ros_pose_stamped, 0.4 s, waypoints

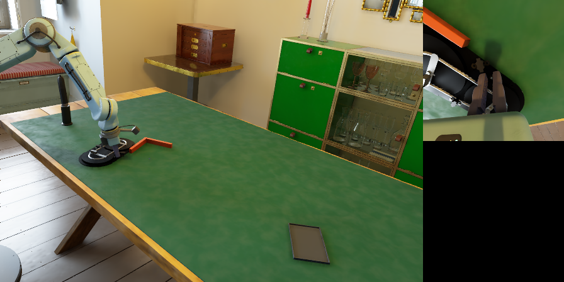R 542 -324 23, 22 -2 -98, -35 -94 -6, 11. Base. Camera -98 -1344 640, 69 59 -42, 67 -73 8
pose: {position: {x: 0.5422, y: -0.3235, z: 0.0234}, orientation: {x: -0.978, y: 0.177, z: -0.109, w: 0.009}}
gripper: {position: 0.0110}
base: {forward: 0.0000, left: 0.0000, turn_left: 0.000}

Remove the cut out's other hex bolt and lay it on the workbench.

pose: {position: {x: 0.5422, y: -0.3235, z: 0.0214}, orientation: {x: -0.978, y: 0.174, z: -0.111, w: 0.006}}
gripper: {position: 0.0000}
base: {forward: 0.0000, left: -0.0003, turn_left: 0.000}
